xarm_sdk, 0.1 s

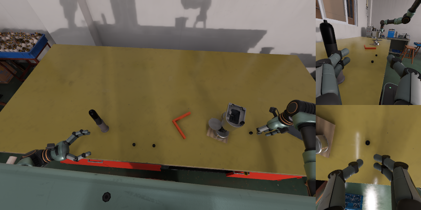R 452 -522 94, 0 1 -100, 16 -99 -1, 24, tips 0 -21 146, 12 20 147, -12 20 147. L 296 363 141, 42 -91 2, -91 -42 0, 89, tips 0 54 146, 12 -53 147, -12 -52 147. Base. Camera 122 7 799, 54 5 -84, 10 -100 0
right.set_servo_cartesian([452.2, -522.1, 94.4, -179.3, 0.0, 9.5])
right.set_gripper_position(160)
right.move_thumb(0.0, -20.9, 145.7)
right.move_index(11.5, 20.1, 147.0)
right.move_middle(-11.5, 19.7, 146.7)
left.set_servo_cartesian([296.0, 362.9, 141.4, -0.4, -88.6, 114.9])
left.set_gripper_position(600)
left.move_thumb(0.0, 53.7, 146.0)
left.move_index(11.5, -52.6, 146.8)
left.move_middle(-11.5, -52.2, 146.9)
base.move(0.0, 0.0, 0.0)

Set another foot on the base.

right.set_servo_cartesian([455.4, -525.0, 64.5, -179.8, 0.1, 5.5])
right.set_gripper_position(161)
right.move_thumb(0.0, -20.6, 145.7)
right.move_index(11.5, 20.3, 147.0)
right.move_middle(-11.5, 19.4, 146.7)
left.set_servo_cartesian([295.9, 362.9, 141.4, -1.8, -88.6, 116.3])
left.set_gripper_position(604)
left.move_thumb(0.0, 54.0, 145.9)
left.move_index(11.5, -52.9, 146.8)
left.move_middle(-11.5, -52.6, 146.9)
